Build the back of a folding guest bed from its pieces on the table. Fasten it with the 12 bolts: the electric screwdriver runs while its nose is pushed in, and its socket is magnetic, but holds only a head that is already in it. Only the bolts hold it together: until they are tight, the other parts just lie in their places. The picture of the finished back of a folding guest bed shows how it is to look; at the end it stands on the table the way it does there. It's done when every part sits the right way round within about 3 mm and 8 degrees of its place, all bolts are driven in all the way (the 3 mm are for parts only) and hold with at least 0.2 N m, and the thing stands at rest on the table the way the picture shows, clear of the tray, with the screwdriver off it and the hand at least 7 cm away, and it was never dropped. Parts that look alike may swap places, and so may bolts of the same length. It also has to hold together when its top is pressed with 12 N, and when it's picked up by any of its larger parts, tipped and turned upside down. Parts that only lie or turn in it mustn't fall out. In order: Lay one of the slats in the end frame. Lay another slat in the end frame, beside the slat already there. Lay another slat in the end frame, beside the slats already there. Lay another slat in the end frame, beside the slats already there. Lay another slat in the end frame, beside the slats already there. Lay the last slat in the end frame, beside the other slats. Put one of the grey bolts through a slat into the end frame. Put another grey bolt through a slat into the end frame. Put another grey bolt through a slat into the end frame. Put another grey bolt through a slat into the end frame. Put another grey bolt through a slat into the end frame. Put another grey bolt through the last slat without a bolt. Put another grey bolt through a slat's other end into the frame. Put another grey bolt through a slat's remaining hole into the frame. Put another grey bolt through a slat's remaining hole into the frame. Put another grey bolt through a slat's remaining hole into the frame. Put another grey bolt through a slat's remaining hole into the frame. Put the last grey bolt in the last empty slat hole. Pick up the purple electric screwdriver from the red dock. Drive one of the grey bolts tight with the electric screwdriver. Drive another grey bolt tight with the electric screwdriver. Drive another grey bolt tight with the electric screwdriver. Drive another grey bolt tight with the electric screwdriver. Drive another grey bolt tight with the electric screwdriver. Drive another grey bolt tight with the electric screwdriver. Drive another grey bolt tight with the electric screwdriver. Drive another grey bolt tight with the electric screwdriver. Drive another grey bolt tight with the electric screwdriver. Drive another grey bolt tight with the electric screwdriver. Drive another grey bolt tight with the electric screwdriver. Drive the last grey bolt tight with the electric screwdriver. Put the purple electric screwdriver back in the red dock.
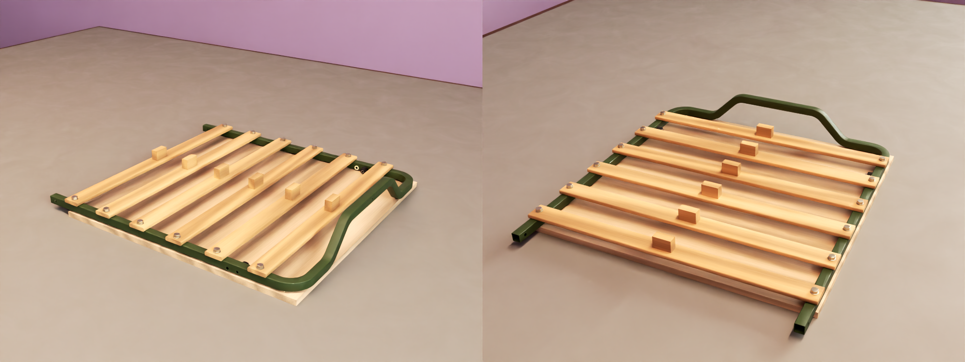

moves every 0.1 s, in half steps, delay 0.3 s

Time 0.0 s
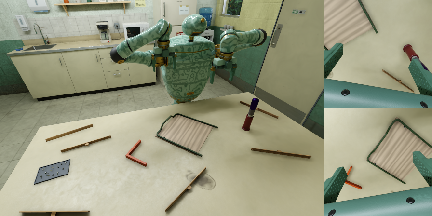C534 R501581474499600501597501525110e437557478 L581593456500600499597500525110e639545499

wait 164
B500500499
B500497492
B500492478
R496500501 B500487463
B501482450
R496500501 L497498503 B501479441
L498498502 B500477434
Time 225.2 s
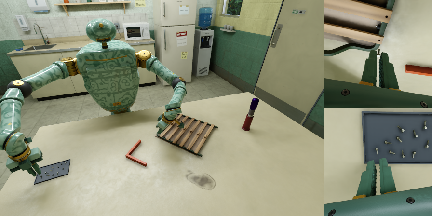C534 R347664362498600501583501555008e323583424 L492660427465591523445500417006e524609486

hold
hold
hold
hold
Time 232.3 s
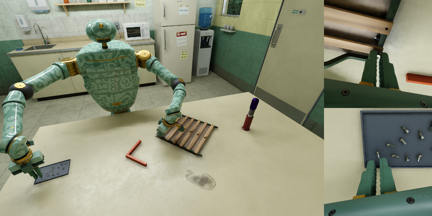C534 R347667361498600500583501555008e323584424 L493666427465591524444500417006e524612486

hold
L501500504
L499500504
L498502502
hold
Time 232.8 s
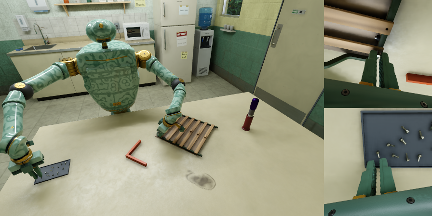C534 R347667361498600500583501555008e323584424 L493666427465591523445500417006e524612486

L498500502
hold
hold
hold
hold
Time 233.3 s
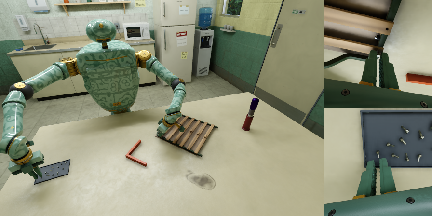C534 R347667361498600500583501555008e324584424 L493666427465591523445500417006e524612486

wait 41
L498498502502500500509
hold
hold
hold
hold
hold
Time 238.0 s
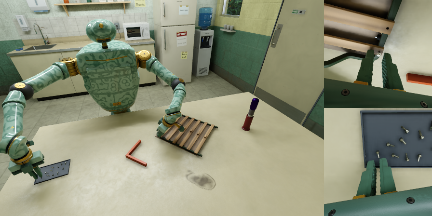C534 R347667361498600500583501555008e323584424 L493666427465591524445501417015e524611486

R500500502500502500500 L500496500
R502510502500506500500 L500494500
R503518503500508500500 L498486502
R503520503500508500500 L498466502
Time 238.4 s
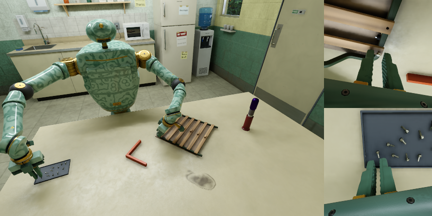C534 R347667361498600500584501555008e323584424 L493666427465591524445501417015e524611486

R502518502500506500500 L500450502
R500514502 L502452502
R500508502 L502464502
R498504500 L500482502
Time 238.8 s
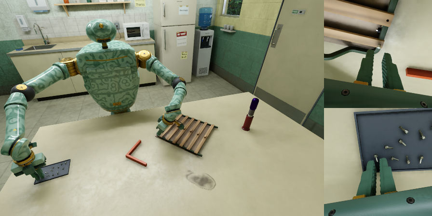C534 R348671362498600501587501550008e325587424 L493659428466591524445501417015e525608486

L500494502
hold
hold
hold
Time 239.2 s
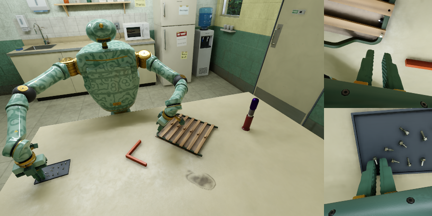C534 R348672362498600501587501550008e325588424 L493654428465591524445501417015e527605486

R498502500500500500497
hold
hold
hold
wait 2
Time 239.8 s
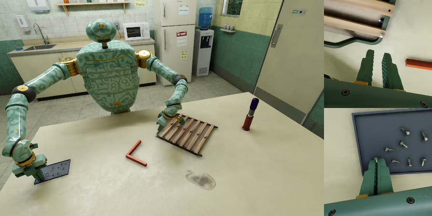C534 R348672362499600501587501550002e325588424 L493654428465591524445501417015e527605486

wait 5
R500496500
R502488502
R507476503500494498500
R515466505497482497500
R533466509495462495500
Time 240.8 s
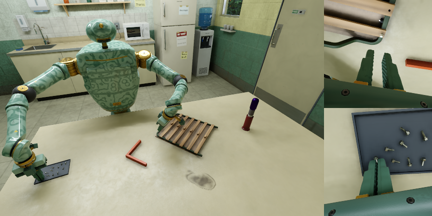C534 R348672362498600501587501550002e325587424 L493655428465591524445501417015e527605486

R551470515490440494500
R563474523488424491500e482474504
R567476526487420489500
R567478526483418489500
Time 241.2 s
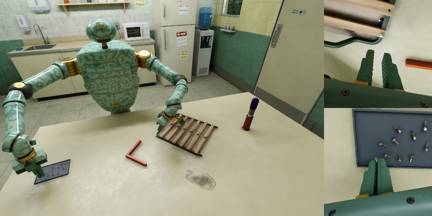C534 R353666363501600497574501567002e321582424 L493654428465591524445501417015e527605486

R569474525481418488500
R567476526481420488500
R568478528476422487500
R566478530475424487500
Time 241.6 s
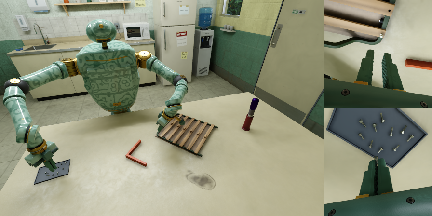C534 R368660368513599490521507598002e318579426 L493654428465591524445501417015e527606486

R568476530473426488500
R570476527470428486500
R570476527466430485500
R570476527464432486500e498504500
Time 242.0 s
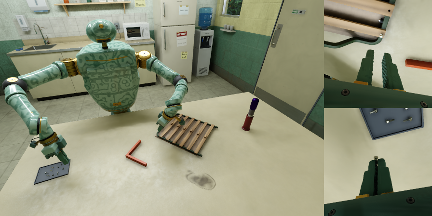C534 R383655374530594485464526590002e316579427 L493654428465591524445501417015e527606486

R572476529462434486500
R572478527460438485500 L497488497
R569478525455440484500 L492472492498498498500
R567476526453444484500 L478456483497494495500
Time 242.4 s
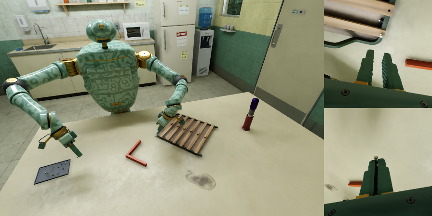C534 R399650379548586482429550550002e316580426 L493655428465591524445501417015e527606486

R568476530451448484500 L460442470496490493500
R569476532449450485500 L446434459496486491500
R568474530447454483500e517510494 L435430457495484489500
R568472528445458482500 L434430455495484489500
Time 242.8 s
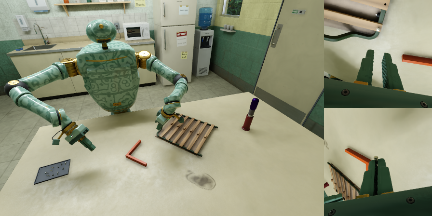C534 R415645385566573480425566495002e318584426 L490647425467592521447501415015e526601482

R566470528443462482500 L438430455495484489500
R565472526443466484500 L440430452495484489500
R567470526441470485500 L439430450493484489500
R568470528439474483500 L442438454493484489500
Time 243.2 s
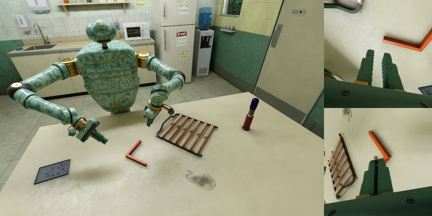C534 R431639391581555479444561444002e322587424 L476632415473595514458502409015e518591471

R566472530437478484500 L448452461494486491500
R560474527441484485500e531602528 L456478471496490493500
R552478521449490485500 L468510485
R536484512465496490500e526568525 L479524497498498498500
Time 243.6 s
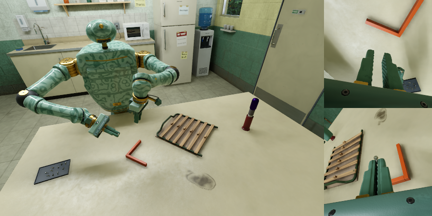C534 R446633397591535478466531411002e328602426 L463618404480598508470501405015e507580461

R520492506480498494500 L488522503
R507496503 L495512503
hold
hold
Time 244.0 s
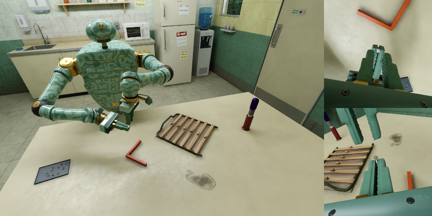C534 R456629402595520475474502403002e333616430 L456620401483598506473501404015e503582459

R500500500
hold
hold
hold
hold
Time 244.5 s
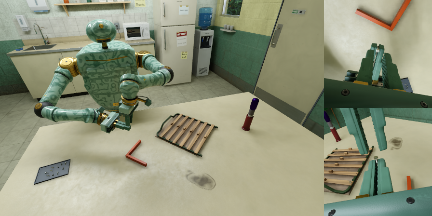C534 R457629401595519475475501403002e333616430 L456621401483598505473500404015e503582459

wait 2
L500500502500500500497
L500504502
L503512503
L502514502
L500514500
L498510500
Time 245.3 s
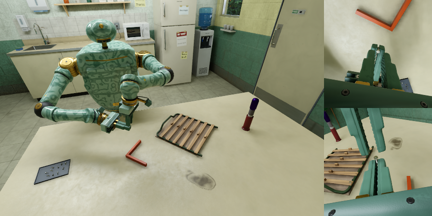C534 R457629401595519475475501403002e333616430 L456623402483598505473500404012e503583459

hold
L500500502
L500500502500500500497
L500500500500500500497
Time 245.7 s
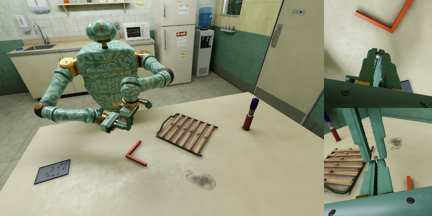C534 R457629401595519475475501403002e333616430 L456625402483598505473500404012e503584459

L500500500500500500497
hold
hold
hold
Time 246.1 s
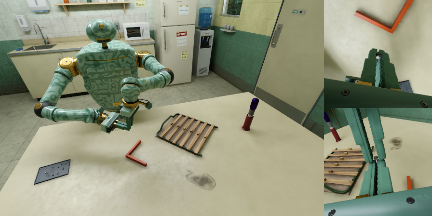C534 R457629401595519475475501403002e333616430 L456625401482598505473501404007e503585459

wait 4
R500498502498500500507
hold
hold
R498500500
hold
hold
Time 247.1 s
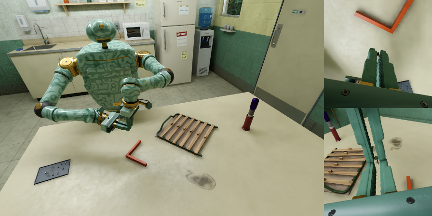C534 R457628401595519475475500403008e333616430 L456625401482598505473501404007e503585459

Re501512506
Re503524514
Re506532519
Re509538523
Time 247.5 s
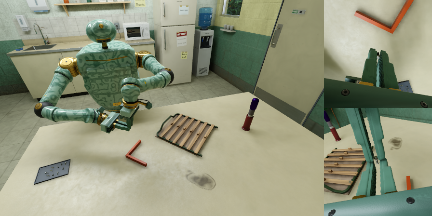C534 R457629401595519475475500403008e333617431 L456625401482598505473501404007e503585459

Re513542528
Re515544531
Re518546535
R492500502
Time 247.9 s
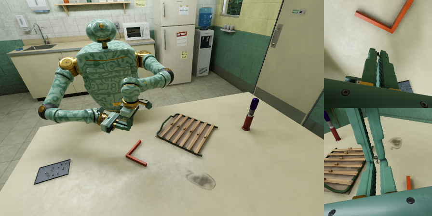C534 R457629401595519475475500403008e335625436 L456625401482598505473501404007e503585459

R482502504e489516515
R466502506506500499500
R453504509516498496500
R446508506532492497500 L507502505500502500500
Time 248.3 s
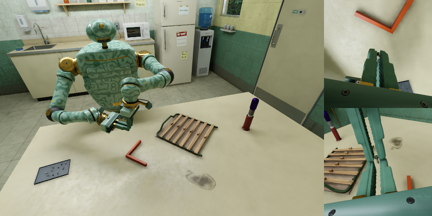C534 R455629402595519475475500403008e336632441 L456625401482598505473501404007e503585459

R446512498552488496500 L519512510500504500500
R449514491565486497500 L538524516500506500500
R450516489572486502500 L556534522500510500500
R450514489576488507500 L568540528500514500500
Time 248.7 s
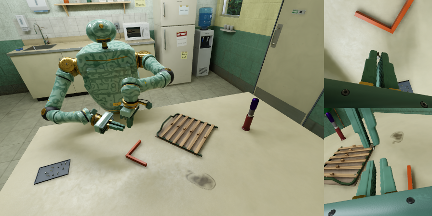C534 R445630403596521483479519404008e325627440 L458626402483598506472501404007e505586460

R452512488575488514500 L573544533500514500500
R450514489575492522500 L574546535500514500500
R448514489572496529500 L571548531500514500500
R444516488569500533500 L570546529500514500500
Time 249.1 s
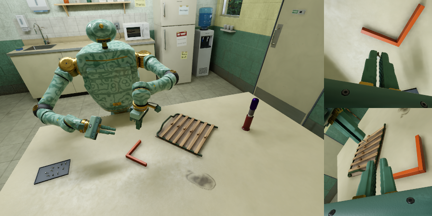C534 R434634400596527505485567427008e321622438 L471634407483598507464500407007e515592468

R444518486566502538500 L570546529502514500500
R443518484564506545500 L571546531502512500500
R443518484560510548500 L569548532500512500500
R443520482555516553500 L561546525500512500500
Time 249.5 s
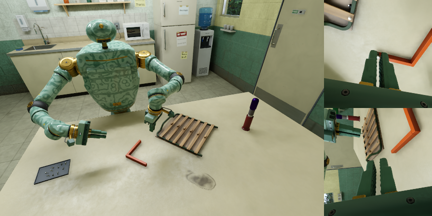C534 R422638398589539525469590471008e321613433 L487644414484598509454500411007e523599477

R444520480550520556500 L549546518500510498500
R444520480546524557500 L531542511500506498500
R442520478542528560500 L514536507
R442518478537532561500 L503524503
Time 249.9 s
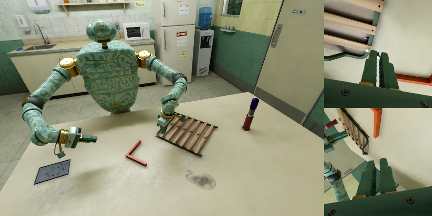C534 R409642394575555538437576515008e323604428 L501655419484598511446501416007e526604485

R442518478531536563500 L500510500
R442520478524540562500 L498502500
R441520476518544562500
R441520476511548559500
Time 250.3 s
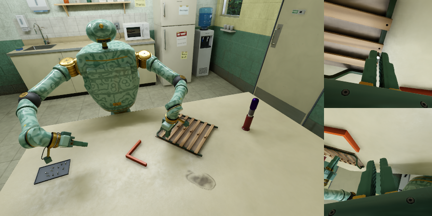C534 R397647389556571543420533550008e326596424 L504662420485598512444501417007e526607486

R441516476507552558500
R441514476502556553500
R441514476497560550500
R443518474494562545500
